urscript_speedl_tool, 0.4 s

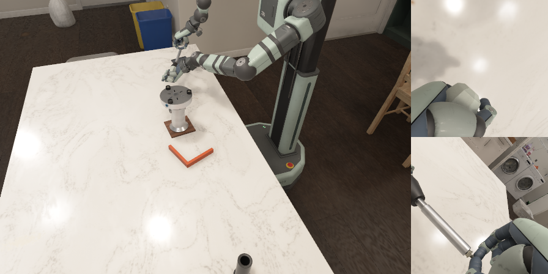R -131 702 1360, -5 100 -1, -100 -5 3, 0, tips 15 35 90, 16 45 91, 5 38 53, -8 36 47. L -222 744 1185, -100 -7 1, 7 -99 -12, 0, tips 31 -52 87, 17 -31 65, 5 -27 62, -7 -23 59. Base. Camera 1613, 0 70 71, 100 1 0

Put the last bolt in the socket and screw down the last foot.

speedl(in_tool([-0.003, 0.005, 0.003, 0.07, -0.05, 0.04]), a=5) # right
rq_move(255) # right
set_thumb([0.000, 0.000, 0.000]) # right
set_index([0.000, 0.000, 0.000]) # right
set_middle([0.000, 0.000, 0.000]) # right
set_ring([0.000, 0.000, 0.000]) # right
speedl(in_tool([0.000, 0.000, 0.000, 0.00, 0.00, 0.00]), a=5) # left
rq_move(255) # left
set_thumb([0.000, 0.000, 0.000]) # left
set_index([0.000, 0.000, 0.000]) # left
set_middle([0.000, 0.000, 0.000]) # left
set_ring([0.000, 0.000, 0.000]) # left
set_base([0.000, 0.000, 0.000])
